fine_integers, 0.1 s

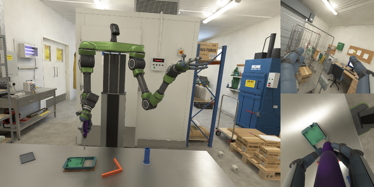R 468 -114 974, 0 -3 -100, -93 37 -1, 19, tips 0 -18 144, 12 18 146, -12 18 146. L 565 605 1487, 59 77 23, 73 -64 25, 118, tips 0 68 145, 12 -67 146, -12 -67 147. Base. Camera 1471 210 1433, -98 4 -17, 3 100 6
46843,-11370,97444,17555,-25884,329,1878,0,-1784,14444,1151,1848,14647,-1152,1761,14620,56477,60485,148728,-14042,-9378,-20233,11800,0,6810,14538,1151,-6712,14621,-1152,-6688,14685,0,0,0

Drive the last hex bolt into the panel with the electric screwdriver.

46713,-17774,96897,15855,-27030,317,377,0,918,13044,1151,-722,13461,-1151,-612,13541,56464,60519,148718,-14041,-9389,-20227,11789,0,6788,14541,1151,-6642,14629,-1152,-6625,14647,0,3,-1
